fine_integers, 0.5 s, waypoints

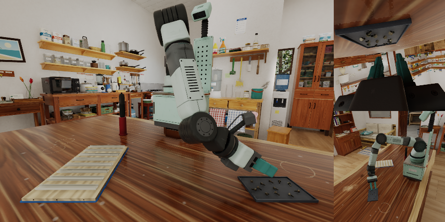R 279 414 58, -57 66 -50, -76 -65 0, 28. Camera 739 405 270, -82 -55 -16, -56 83 1
27869,41430,5789,-21831,10085,12704,2841

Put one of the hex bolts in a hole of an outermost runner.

28258,40374,3205,-16917,13438,11266,2841
